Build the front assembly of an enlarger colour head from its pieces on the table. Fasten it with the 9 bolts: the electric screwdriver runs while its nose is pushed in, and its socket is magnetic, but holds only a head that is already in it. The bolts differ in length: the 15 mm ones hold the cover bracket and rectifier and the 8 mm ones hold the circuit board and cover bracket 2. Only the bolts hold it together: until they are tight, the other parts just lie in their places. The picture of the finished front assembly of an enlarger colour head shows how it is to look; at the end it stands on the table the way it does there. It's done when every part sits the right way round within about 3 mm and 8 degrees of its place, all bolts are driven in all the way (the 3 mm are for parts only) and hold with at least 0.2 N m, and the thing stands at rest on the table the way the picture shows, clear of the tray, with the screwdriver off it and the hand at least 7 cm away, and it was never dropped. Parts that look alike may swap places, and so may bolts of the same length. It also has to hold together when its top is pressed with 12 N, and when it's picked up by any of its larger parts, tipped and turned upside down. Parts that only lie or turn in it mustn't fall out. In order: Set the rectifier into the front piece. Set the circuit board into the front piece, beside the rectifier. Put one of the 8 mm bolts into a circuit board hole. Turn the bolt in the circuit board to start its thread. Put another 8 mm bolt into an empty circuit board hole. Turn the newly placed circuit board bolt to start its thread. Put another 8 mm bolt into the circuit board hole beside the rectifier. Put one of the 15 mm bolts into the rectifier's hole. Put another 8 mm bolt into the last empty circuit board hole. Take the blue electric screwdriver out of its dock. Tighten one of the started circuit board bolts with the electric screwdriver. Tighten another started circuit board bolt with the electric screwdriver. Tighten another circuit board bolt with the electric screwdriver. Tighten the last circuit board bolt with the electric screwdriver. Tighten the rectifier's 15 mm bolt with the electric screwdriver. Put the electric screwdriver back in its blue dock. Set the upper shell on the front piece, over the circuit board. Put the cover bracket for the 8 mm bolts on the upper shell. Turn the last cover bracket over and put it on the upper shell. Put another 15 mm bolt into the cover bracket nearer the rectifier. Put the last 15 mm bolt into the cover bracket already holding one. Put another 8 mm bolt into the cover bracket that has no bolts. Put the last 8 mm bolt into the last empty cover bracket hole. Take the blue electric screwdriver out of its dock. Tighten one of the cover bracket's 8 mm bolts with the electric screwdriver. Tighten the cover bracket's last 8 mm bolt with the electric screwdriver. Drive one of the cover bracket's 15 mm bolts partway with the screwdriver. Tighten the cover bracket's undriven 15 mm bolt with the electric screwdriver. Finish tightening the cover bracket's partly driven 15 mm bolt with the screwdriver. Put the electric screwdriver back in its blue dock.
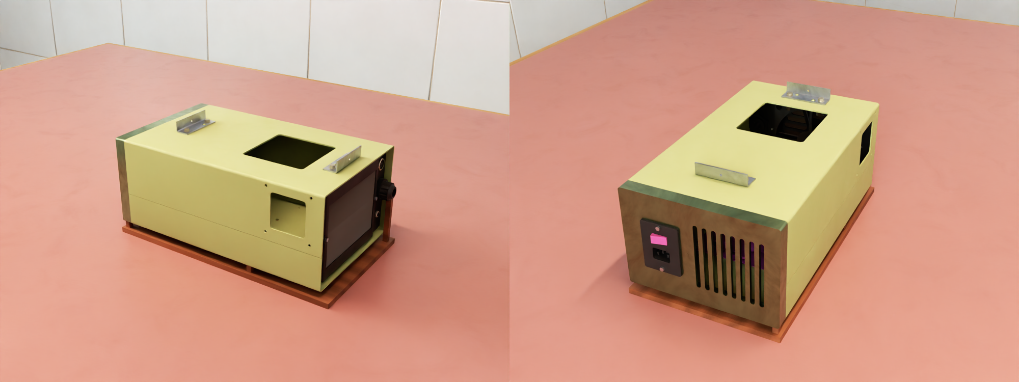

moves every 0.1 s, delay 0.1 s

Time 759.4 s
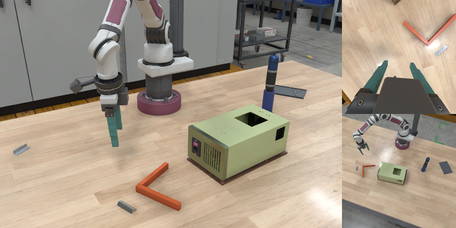C526 R459619458503599514497514401064

R448509510499509502500
R448510511499509502500
R447509513499509502500
R447508514498509502500
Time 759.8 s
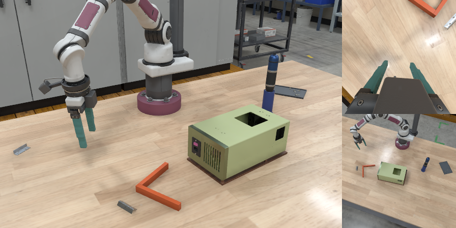C526 R438623462503599512484513402064

R447508516498509502500
R448508517498509502500
R449508517498509502500
R450507517497509502500
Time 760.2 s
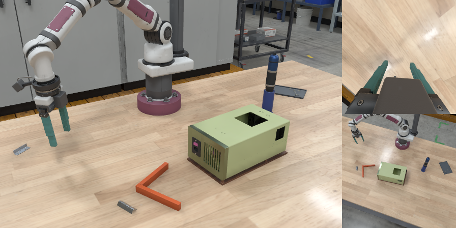C526 R417626469503600509472509405064

R450508518497509503500
R450509520497509503500
R450510521496509503500
R451511521496509503500
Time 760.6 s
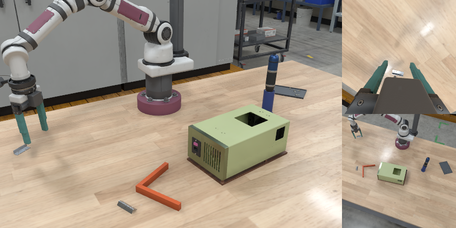C526 R397629476502600504460504409064

R460515518497508503500
R474522512498505502500
R486524506499502502500
R494521502
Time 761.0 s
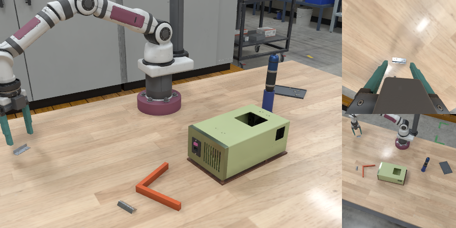C526 R385636481500600501453501412064

R498514500
hold
hold
hold
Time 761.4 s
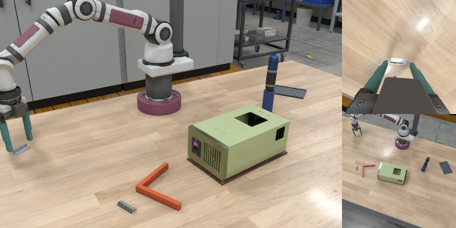C526 R384640481499600500453500412064

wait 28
R500502500
R500505500
R500508500
R500509501
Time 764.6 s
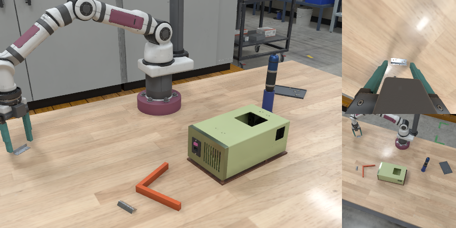C526 R384641481499600501453500412064

R499509501
R499507500500501500492
R500504500
R500502500500500500492
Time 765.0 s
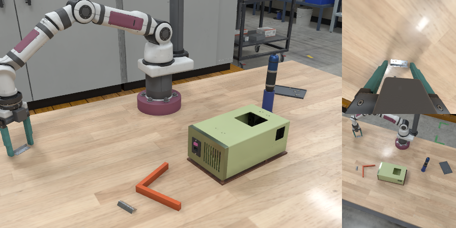C526 R384645482499600501452500412056

R500500500500500500492
R500500500500500500492
hold
R500500500500500500492
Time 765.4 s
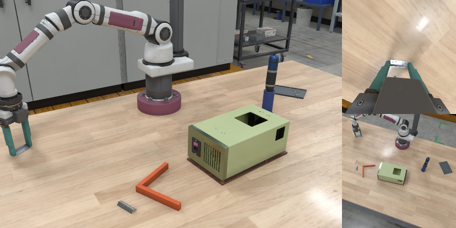C526 R384645482499600501452500412049

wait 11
R500495500
R500488500
R507481498500498500500
R516477495501496500500
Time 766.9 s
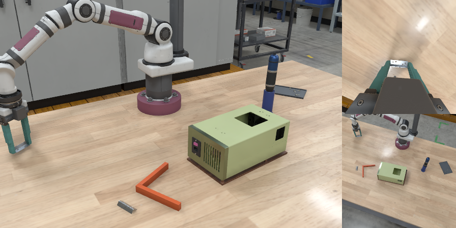C526 R385641481499600500453500412049

R529478491501493499500
R542482489502491498500
R550486488502489498500
R553487488502488498500
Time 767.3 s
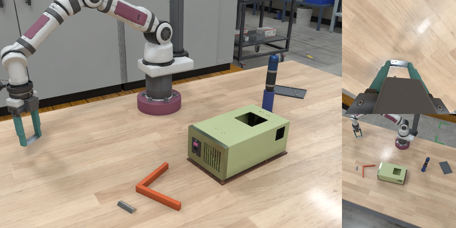C526 R400633477499600502464502407049

R555488488502488497500
R555488489502489498500
R555487489501489498500
R554486489501488498500
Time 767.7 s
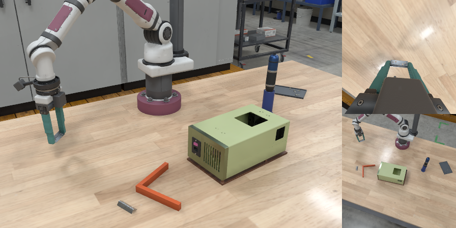C526 R422628473500600504479504402049

R554487490501488498500
R553488491501488498500
R554488492501488498500
R554489492501488498500
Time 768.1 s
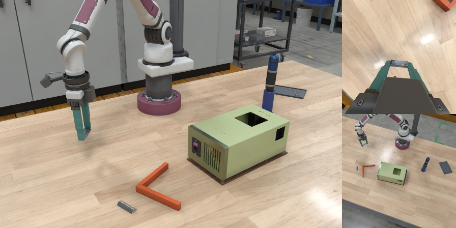C526 R444622469500600505496505400049

R555489492500489499500
R555488491500489499500
R554487492500488498500
R554487493500488498500
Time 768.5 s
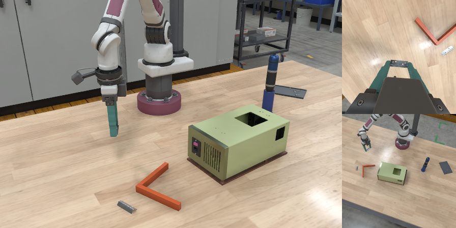C526 R466617466499600505512505401049

R555488494499489498500
R555489495499489499500
R555489496499488499500
R555490496499488499500
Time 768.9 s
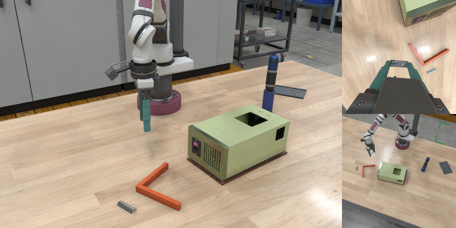C526 R488612465498600504528504404049

R556490496499489498500
R556490496499489498500
R556489496499488498500
R557488496498488499500
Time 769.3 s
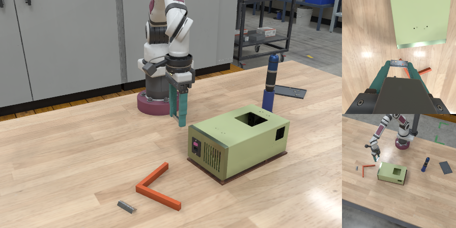C526 R510608463498600502544503410049

R554489496498489499500
R550492496498490498500
R539503497499492498500
R526515498499494499500
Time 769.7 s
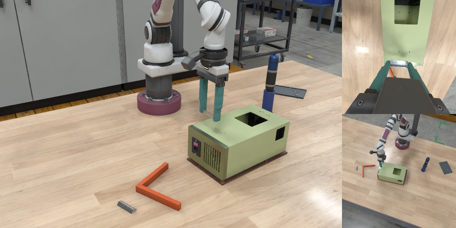C526 R530606462499600500556500417049

R513521499499497499500
R505519500
R501512501
hold
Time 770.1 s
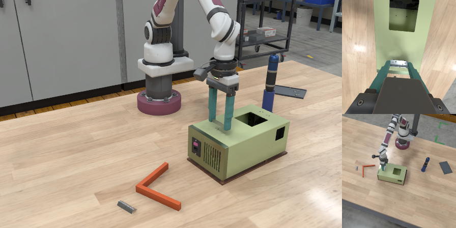C526 R533613462500600499558499419049

hold
R500500500
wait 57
R500502500
R500504499
R500505499501499500500
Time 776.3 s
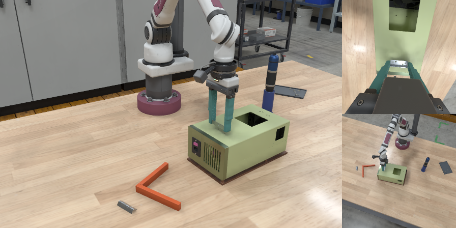C526 R533614462500600499558499419049

R500506499
R500505499
R500504500
R500503500
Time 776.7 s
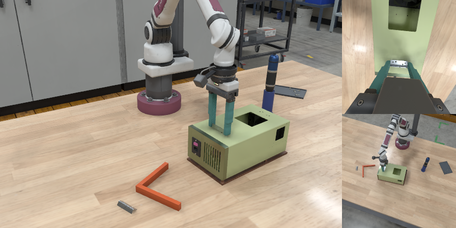C526 R533616462500600500559500419049

R500503500
hold
R500502500
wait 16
R500502500500500500515
R500502500500500500509
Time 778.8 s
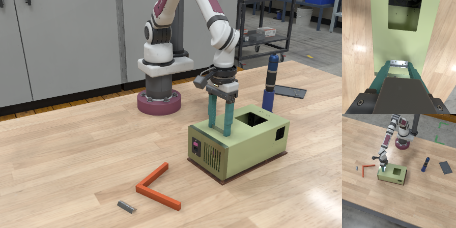C526 R533616462500600500559500419049

hold
hold
hold
hold
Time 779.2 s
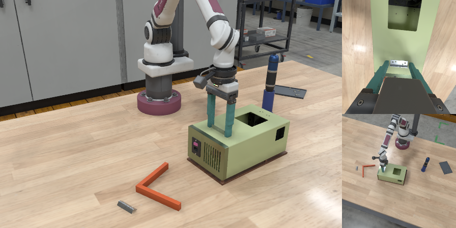C526 R533616462500600499559500419058

hold
hold
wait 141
R500499500
R500494501
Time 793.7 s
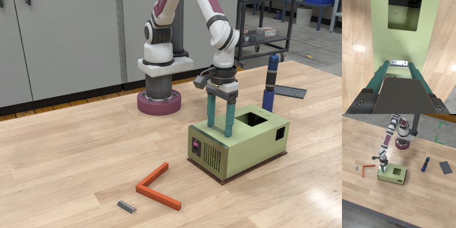C526 R533616462500600499559500419058

R499486499500500500505
R496477496
R488478489499499501500
R477491480498497503500
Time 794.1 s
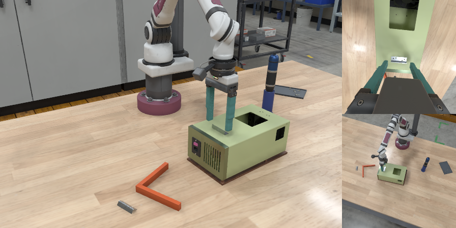C526 R531609460499600499559499419063

R467504473497496504500
R463513469497495504500
R462516468496495504500
R461518468496495504500
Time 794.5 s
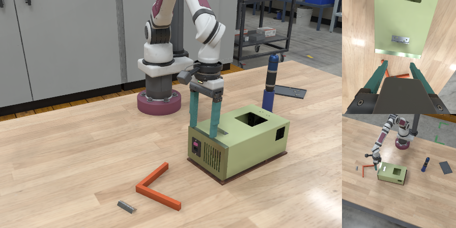C526 R517612448495600495564499423063

R460518469496495505500
R460517469496495505500
R460516470495495504500
R460517470495495504500
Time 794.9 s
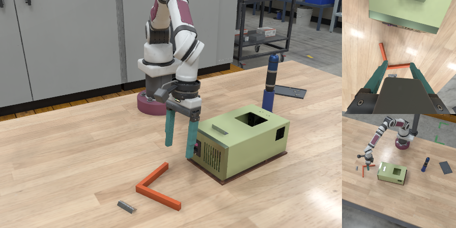C526 R501619436490599490570499428063

R459517471495495505500
R458517471495494505500
R459518471495494505500
R461519472495495505500
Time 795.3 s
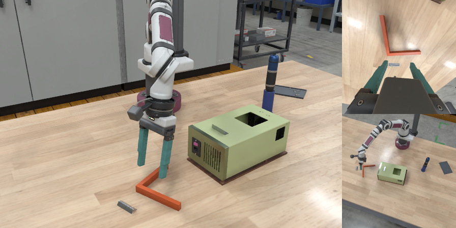C526 R484627424486598484575500434063

R467522478495496504500
R478525486496497503500
R489525492497498502500
R496521496
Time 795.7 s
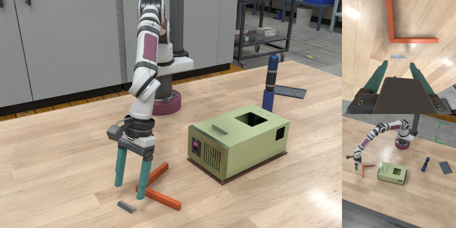C526 R475636418483596479578500437063

R498514499
hold
R500502500
hold
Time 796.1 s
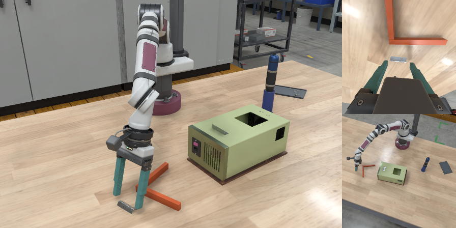C526 R474640417482596478578500437063

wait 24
R500501500
R499504500
R499507501
R499509501
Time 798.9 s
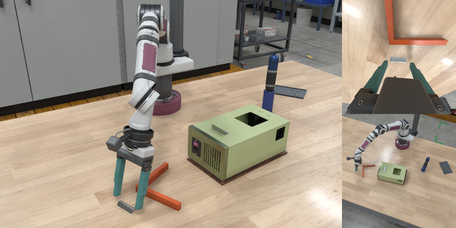C526 R474641417482596478578500437063

R499509501
R499508500500500500492
R499505500
hold
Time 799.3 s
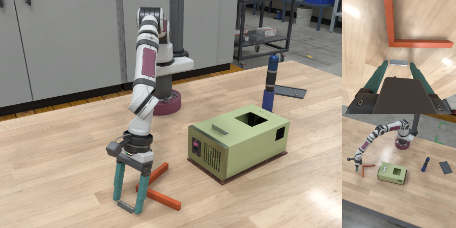C526 R474644418482596478578500437063

R499500500500500500492
R500500500500500500492
R500500500500500500492
hold
